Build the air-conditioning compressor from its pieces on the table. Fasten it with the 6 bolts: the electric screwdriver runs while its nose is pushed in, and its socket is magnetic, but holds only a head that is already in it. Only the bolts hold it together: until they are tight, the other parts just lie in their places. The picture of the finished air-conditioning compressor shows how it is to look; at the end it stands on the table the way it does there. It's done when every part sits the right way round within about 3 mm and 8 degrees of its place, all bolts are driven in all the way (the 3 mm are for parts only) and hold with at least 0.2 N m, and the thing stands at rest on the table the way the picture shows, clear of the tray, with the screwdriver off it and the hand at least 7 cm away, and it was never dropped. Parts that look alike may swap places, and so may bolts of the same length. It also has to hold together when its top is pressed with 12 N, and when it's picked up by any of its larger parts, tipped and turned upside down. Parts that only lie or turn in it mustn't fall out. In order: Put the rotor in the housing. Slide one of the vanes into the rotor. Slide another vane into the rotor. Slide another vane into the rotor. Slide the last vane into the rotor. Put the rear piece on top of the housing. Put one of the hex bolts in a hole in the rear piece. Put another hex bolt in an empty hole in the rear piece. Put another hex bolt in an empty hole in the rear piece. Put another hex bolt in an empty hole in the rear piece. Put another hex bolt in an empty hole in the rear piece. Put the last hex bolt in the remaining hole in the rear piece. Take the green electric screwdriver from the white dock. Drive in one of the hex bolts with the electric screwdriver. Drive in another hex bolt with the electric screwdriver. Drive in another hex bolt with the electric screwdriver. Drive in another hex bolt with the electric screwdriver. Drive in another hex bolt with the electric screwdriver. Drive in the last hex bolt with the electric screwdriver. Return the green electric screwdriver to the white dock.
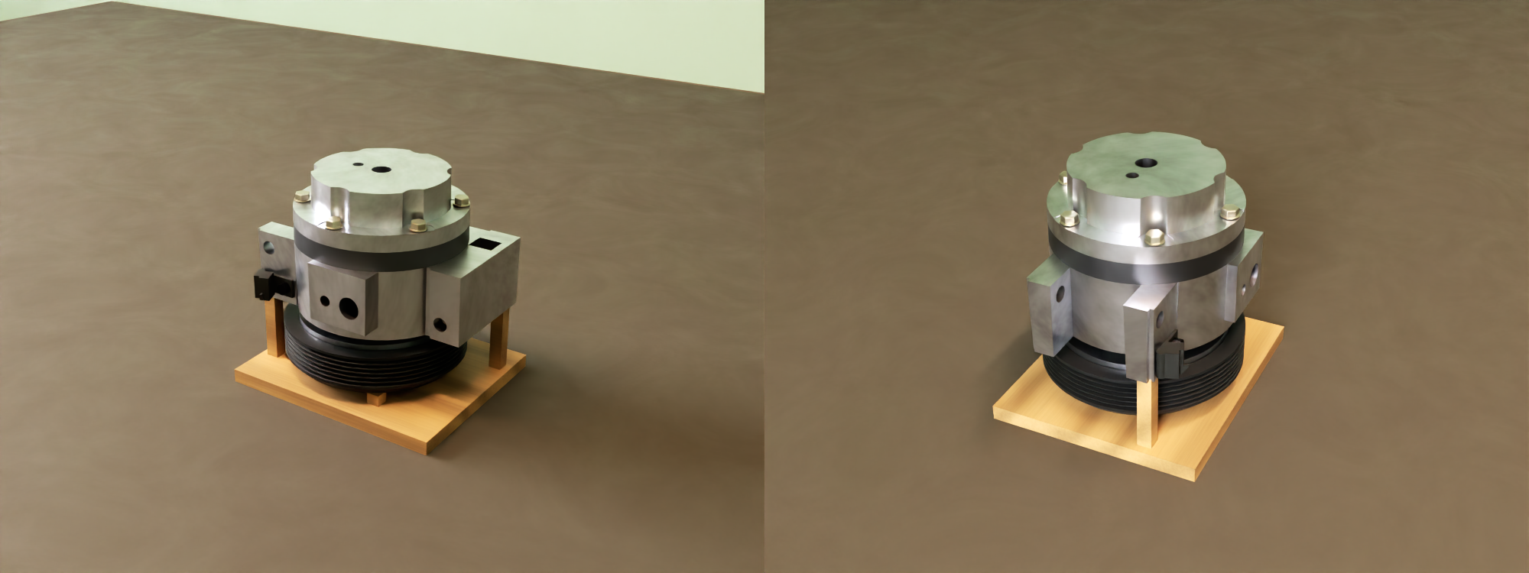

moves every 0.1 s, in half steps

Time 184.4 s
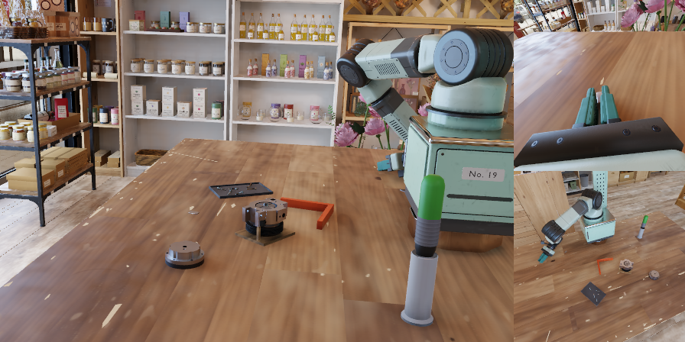C515 R600603671460538584590499543011e567522623

hold
R498502501
hold
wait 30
R498500501497500500500
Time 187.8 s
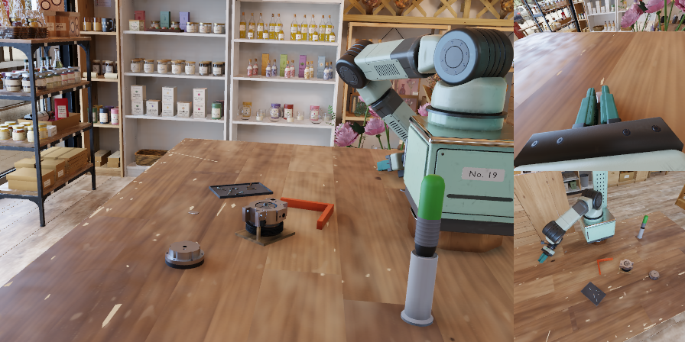C515 R600603671460537584590500543011e567522623

R498494501493502498500
R498492504489506496500
R499492506484512492500
R498496504477514490500
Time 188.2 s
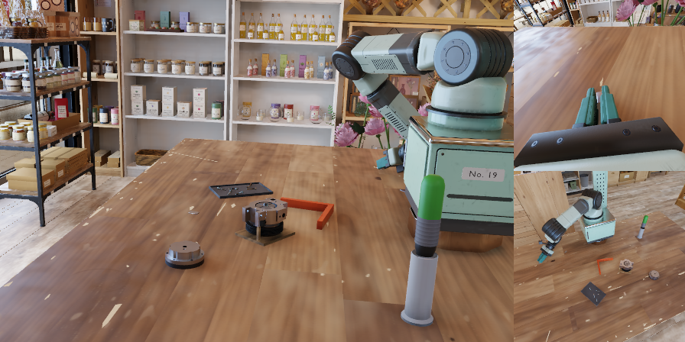C515 R599602672467547582593500538011e564516622

R497496502471516489500
R498494504469518489500
R498494504469518489500
R497494502467518490500
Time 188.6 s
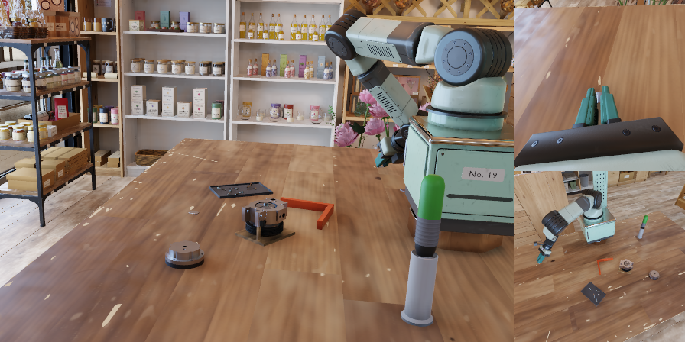C515 R599601673481566572597500526011e558503618

R498494501467520493500
R500496503468520495500
R497498502468518495500e520434497
R500500503468518495500
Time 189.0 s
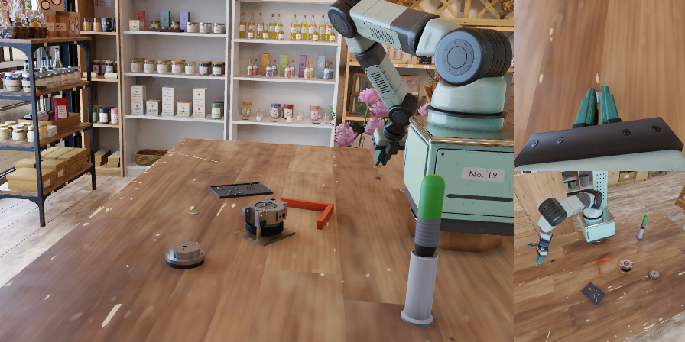C515 R598600673492582557599501512011e558489615

R499500506466518496500
R498500504465518497500
R502502499466516499500e605438527
R505504503473514498500e647444535
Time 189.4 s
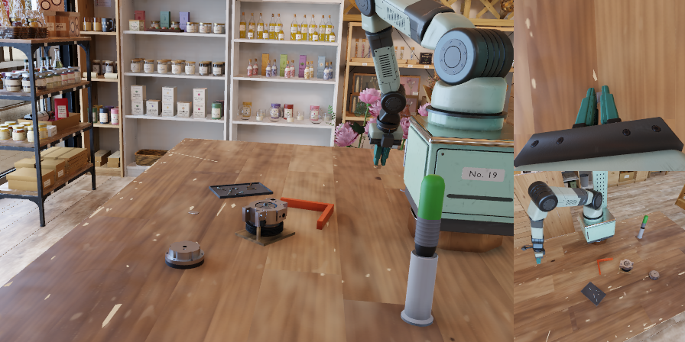C515 R598601674500594535600501499011e573476619

R507504509483512498500e678460535
R502494509487508500500e682478525
R498490504486506501500
R496494498482508504500
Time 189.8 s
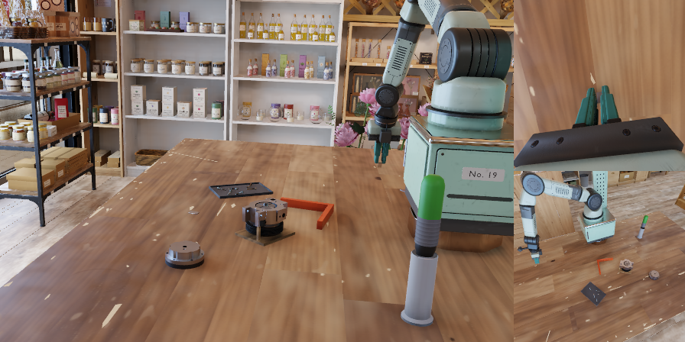C515 R599600675502596526600500493011e608471624

R498502501480510503500
R500504503472514504500
R500502503468518505500
R501502502467518506500
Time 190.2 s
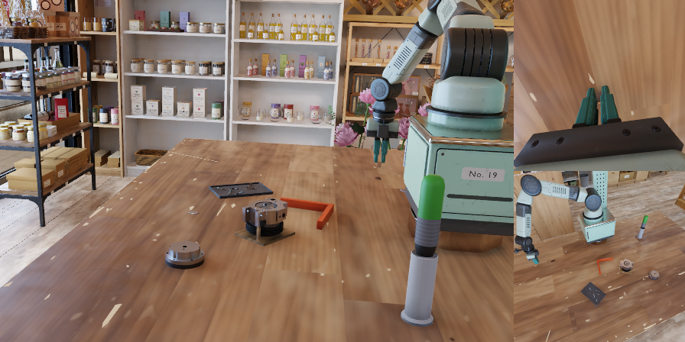C515 R599600676501600505598500481011e624479626

R502504503468518508500
R502506503469518509500
R501508502469518509500
R501508502469518509500
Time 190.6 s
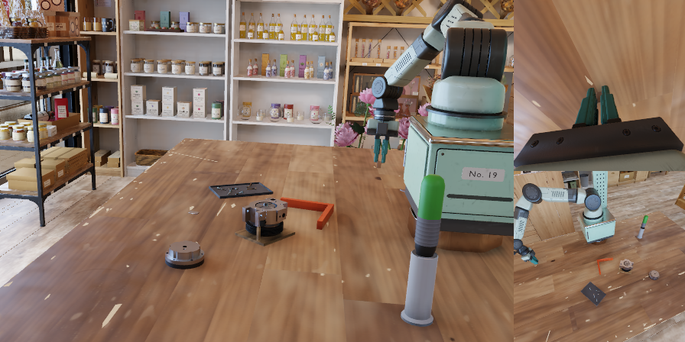C515 R599601676495599484595500470011e630491629

R500508503472516509500
R500506503476514511500
R500504503483510508500
R501502502488508504500
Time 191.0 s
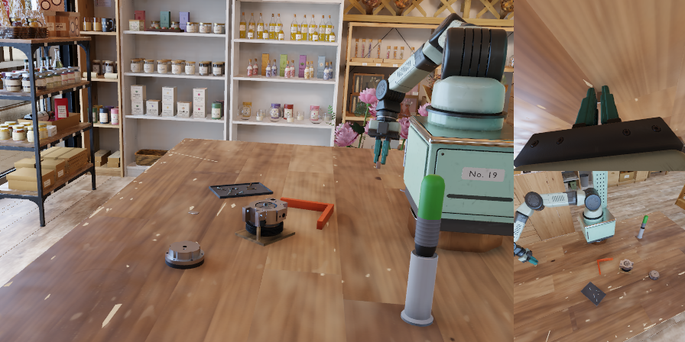C515 R599602677485594468591500460011e630503631

R498502501492504503500
hold
R500500500
hold
hold
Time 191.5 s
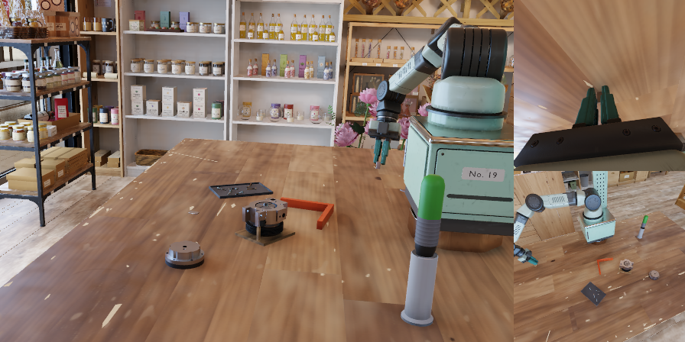C515 R599603677484593466591501459011e629505631

hold
R500500500500500500496
R500500500500500500509
R500502500
R500504500
R500506500
hold
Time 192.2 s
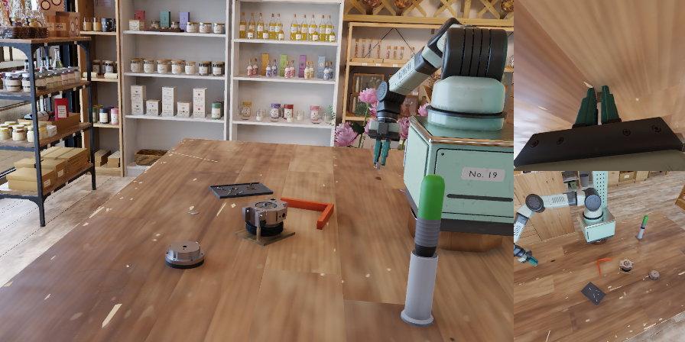C515 R599603677484593466591501459012e629506631

R500500500500500500509
hold
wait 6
R500500500502500499514
hold
